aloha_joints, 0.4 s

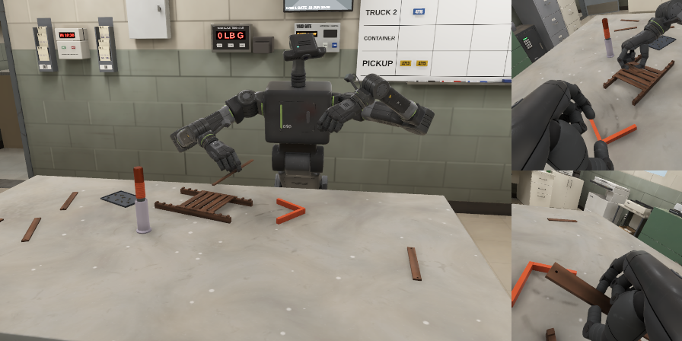R joints 59 51 -38 101 90 -55 0, 560 -170 131, 4 47 -88, 78 54 33, 7, tips 17 31 106, 18 62 108, 6 45 63, -10 43 56, -22 42 51. L joints 93 51 -56 101 108 -72 14, 489 129 270, -22 -38 -90, -72 69 -12, 18, tips 17 -24 106, 17 -70 107, 6 -44 74, -10 -40 66, -21 -39 59. Torso joints 181. Base. Camera 1991 135 618, -94 -16 -31, -16 99 -1
[1.627, 0.895, -0.980, 1.756, 1.894, -1.263, 0.242, 0.19, 0.017, -0.024, 0.106, 0.017, -0.070, 0.107, 0.006, -0.044, 0.074, -0.010, -0.040, 0.066, -0.021, -0.039, 0.059, 1.026, 0.897, -0.658, 1.755, 1.565, -0.961, -0.002, 0.08, 0.017, 0.031, 0.106, 0.018, 0.062, 0.108, 0.006, 0.045, 0.063, -0.010, 0.043, 0.056, -0.022, 0.042, 0.051, 0.181, 0.000, 0.000, 0.000]

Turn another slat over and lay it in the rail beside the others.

[1.676, 0.988, -1.002, 1.811, 1.847, -1.336, 0.171, 0.19, 0.017, -0.024, 0.106, 0.017, -0.070, 0.107, 0.006, -0.043, 0.074, -0.010, -0.040, 0.066, -0.022, -0.040, 0.059, 1.166, 0.817, -0.760, 1.624, 1.543, -1.181, -0.226, 0.00, 0.017, 0.034, 0.104, 0.019, 0.055, 0.105, 0.006, 0.045, 0.063, -0.010, 0.043, 0.056, -0.021, 0.041, 0.052, 0.181, 0.000, 0.000, 0.000]
